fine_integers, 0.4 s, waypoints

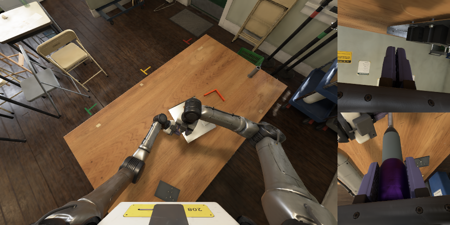R 359 -79 277, -23 12 -97, -47 -88 0, 36. L 370 -67 71, -42 -72 -55, 86 -51 0, 2. Base. Head 0 69. Camera 216 0 882, 36 0 -93, 0 -100 0
35945,-7929,27708,-29648,7400,3940,3600,37004,-6669,7096,20977,11975,-11275,168,0,0,0,19,12000

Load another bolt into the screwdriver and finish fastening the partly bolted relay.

35878,-8219,27680,-31233,-1688,4134,10,37034,-6662,7164,20963,11961,-11293,20,-51,28,4,161,12000
